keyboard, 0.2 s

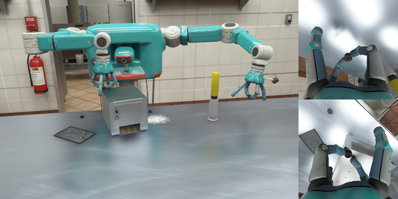R -212 313 1054, -5 100 3, 100 5 -6, 20, tips 0 -18 111, 77 0 121, 0 16 111, -77 0 121. L 472 384 1090, -16 99 -3, 12 -1 -99, 14, tips 0 14 111, 78 0 121, 0 -13 111, -86 0 117. Base. Camera 1229, -1 33 94, 100 2 0

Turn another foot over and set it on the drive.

R> d2 r19 s4 i1 e4 l4 z6 thumb 0 -1 0 index 10 0 -5 middle 0 3 0 ring -11 0 -6 L> a30 r37 s5 k2 e6 j5 x14
